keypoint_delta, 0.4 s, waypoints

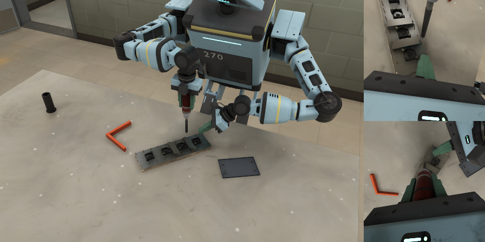R 16 728 978, 0 100 -1, 92 0 -40, 36. L 81 870 986, -74 67 4, 6 1 100, 0. Base. Camera 921, 0 64 77, 100 0 0

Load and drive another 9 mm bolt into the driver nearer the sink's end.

R500512499508500495491500503 L499518501502501499502501499 B500500500
